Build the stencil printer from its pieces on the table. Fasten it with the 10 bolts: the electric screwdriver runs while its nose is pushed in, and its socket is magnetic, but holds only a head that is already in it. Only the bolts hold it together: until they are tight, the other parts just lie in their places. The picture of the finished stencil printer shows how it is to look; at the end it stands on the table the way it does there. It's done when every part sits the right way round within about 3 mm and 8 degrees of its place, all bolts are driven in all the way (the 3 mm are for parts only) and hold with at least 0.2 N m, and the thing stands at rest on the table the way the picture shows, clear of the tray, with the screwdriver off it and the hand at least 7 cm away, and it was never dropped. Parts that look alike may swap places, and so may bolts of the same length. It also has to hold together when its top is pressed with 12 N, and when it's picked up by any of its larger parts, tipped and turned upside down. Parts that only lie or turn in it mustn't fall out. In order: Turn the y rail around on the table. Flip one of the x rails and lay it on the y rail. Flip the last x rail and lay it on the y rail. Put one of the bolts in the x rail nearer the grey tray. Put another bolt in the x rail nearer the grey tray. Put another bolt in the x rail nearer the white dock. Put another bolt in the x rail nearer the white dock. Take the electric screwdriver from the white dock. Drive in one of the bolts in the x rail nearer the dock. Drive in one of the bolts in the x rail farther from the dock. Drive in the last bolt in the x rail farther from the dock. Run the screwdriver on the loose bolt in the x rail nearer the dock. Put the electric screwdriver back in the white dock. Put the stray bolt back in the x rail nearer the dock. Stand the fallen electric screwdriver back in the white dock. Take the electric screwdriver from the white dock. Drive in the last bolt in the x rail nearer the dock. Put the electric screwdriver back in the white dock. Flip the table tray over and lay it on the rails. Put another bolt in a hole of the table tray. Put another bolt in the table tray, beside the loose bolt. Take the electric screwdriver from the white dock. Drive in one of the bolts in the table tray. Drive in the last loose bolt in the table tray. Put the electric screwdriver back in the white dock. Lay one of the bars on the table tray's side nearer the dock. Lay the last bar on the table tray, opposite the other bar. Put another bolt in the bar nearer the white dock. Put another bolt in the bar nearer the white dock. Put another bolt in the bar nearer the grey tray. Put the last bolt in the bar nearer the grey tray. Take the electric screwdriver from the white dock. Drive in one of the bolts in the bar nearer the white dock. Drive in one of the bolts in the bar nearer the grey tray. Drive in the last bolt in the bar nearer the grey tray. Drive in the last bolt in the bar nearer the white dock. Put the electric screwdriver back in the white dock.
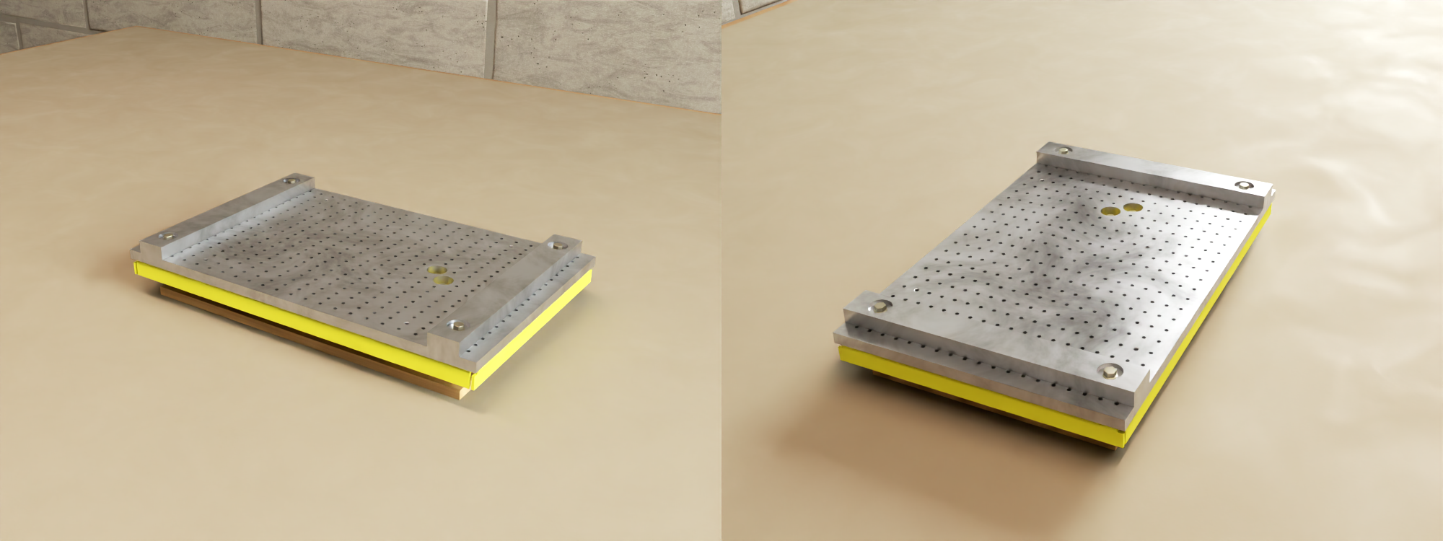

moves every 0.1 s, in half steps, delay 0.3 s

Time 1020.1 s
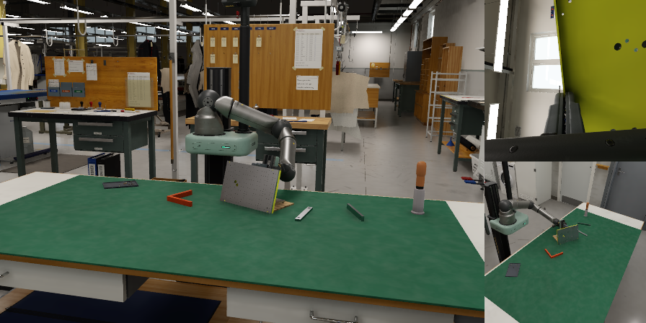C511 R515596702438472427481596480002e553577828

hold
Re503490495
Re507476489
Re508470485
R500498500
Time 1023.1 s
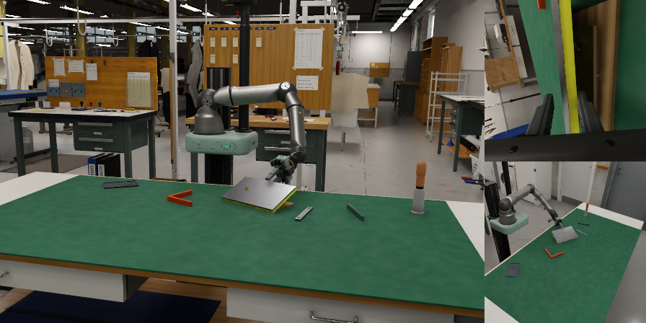C511 R531619720440539430525592530029e557532826

R500510502
R500510502500500500500
R500510502
R500510502
R500510502
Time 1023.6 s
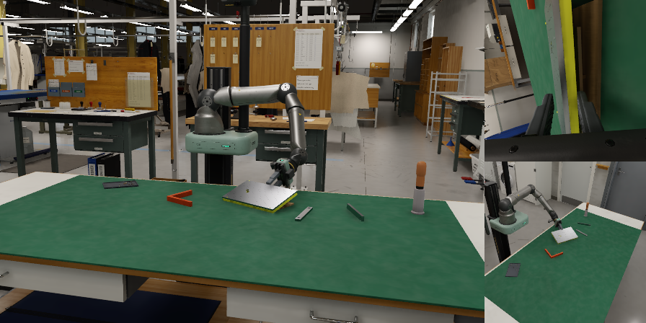C511 R532623721441542431527591532029e557534825

R500508500
R500508500
R500508500
R502508500
R501506502
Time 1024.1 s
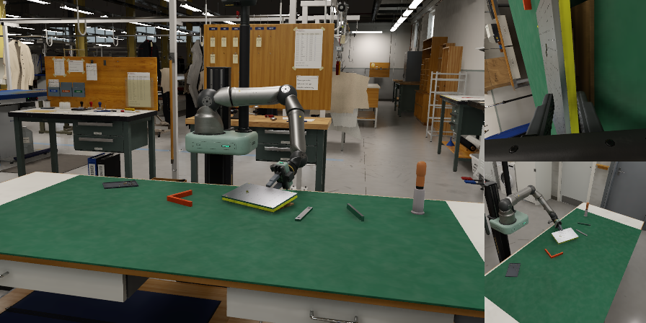C511 R532626721441542431526591532028e557536824

R501504502
R500504502
R500504500
hold
hold
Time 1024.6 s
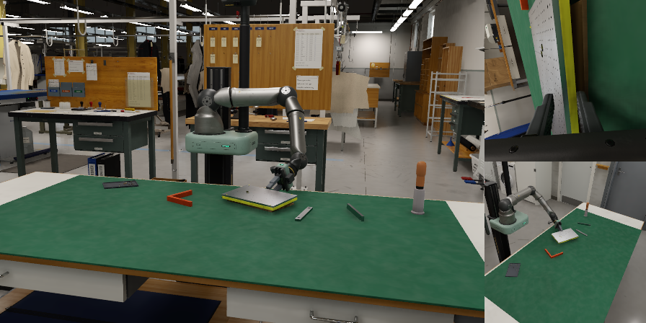C511 R532628722441542431526591532028e557537824

hold
hold
hold
hold
hold
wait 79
